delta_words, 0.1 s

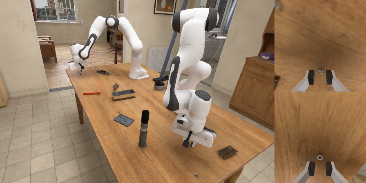R -573 588 1566, 9 99 8, -72 12 -68, 22. L 303 576 591, 0 100 0, -83 0 55, 23. Camera 630, 3 45 89, 100 -6 0

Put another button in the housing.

R down 3 away 1 L right 0
